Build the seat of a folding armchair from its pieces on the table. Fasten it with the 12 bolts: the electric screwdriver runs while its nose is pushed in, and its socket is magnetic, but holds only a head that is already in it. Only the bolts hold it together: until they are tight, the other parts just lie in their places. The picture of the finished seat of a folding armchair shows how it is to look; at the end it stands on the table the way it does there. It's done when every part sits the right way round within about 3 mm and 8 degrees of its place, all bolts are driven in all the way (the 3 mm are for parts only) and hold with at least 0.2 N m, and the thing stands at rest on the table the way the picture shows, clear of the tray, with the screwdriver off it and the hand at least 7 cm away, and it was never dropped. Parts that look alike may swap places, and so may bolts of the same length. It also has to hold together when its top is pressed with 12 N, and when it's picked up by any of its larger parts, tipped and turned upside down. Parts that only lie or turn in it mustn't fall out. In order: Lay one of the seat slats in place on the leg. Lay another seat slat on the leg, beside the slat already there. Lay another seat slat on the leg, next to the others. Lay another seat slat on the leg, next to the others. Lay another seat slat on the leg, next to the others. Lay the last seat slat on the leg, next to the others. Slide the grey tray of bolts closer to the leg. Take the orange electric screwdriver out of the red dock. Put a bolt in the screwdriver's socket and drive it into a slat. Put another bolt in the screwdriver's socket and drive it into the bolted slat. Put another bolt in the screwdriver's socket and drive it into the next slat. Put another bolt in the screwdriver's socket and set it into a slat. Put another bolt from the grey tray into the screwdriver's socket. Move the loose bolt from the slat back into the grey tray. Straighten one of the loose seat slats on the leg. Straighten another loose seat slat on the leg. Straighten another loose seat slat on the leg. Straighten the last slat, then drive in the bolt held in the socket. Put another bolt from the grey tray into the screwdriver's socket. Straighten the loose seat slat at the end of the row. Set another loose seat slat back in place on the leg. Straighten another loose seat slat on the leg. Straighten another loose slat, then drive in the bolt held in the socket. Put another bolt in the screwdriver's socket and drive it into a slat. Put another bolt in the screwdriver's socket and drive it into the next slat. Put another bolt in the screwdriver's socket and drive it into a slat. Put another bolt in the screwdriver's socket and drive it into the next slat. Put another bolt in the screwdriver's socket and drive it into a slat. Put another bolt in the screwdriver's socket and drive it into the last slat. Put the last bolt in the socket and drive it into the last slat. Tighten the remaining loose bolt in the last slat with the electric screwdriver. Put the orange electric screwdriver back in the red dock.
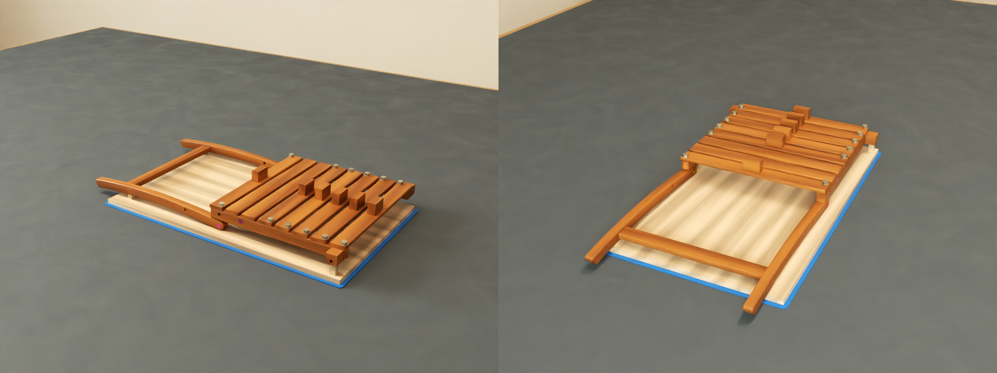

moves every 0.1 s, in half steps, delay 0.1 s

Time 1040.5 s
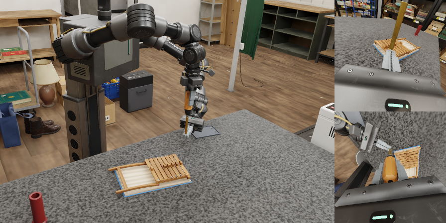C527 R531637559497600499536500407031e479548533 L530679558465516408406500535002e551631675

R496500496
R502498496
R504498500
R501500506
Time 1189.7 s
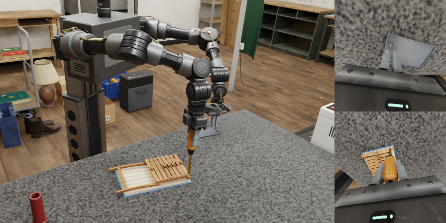C527 R533658512497600498536499407032e476567514 L574698618500600499409500459007e560591665

hold
hold
hold
hold
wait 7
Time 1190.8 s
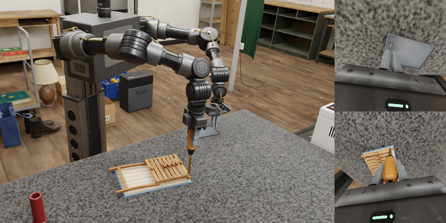C527 R533658512497600498536499407032e476567514 L574698618500600499409500459007e560591665

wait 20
R498500500 L500502498
R498482500 L502510496
R496468500 L505518494
R496466500 L505520494
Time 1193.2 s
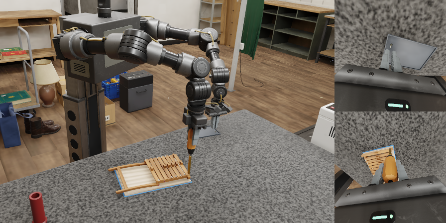C527 R532657512497600498536500407032e476566514 L574699617500600500409500459007e560591665

L502516496
L500512500
L500508500
L498504500
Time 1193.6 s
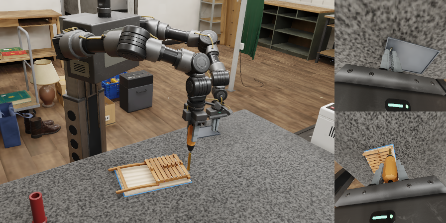C527 R532654512497600499536500407032e475563514 L575702617500600500409500459007e559594663

L498504498
L498506498
L498508498
hold
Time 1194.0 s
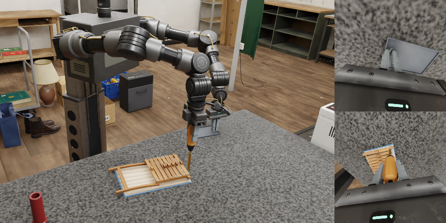C527 R532654512497600499536500407032e475564514 L574703617500600500409500459007e559595662

hold
hold
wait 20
L500500500500500500497
R494496497
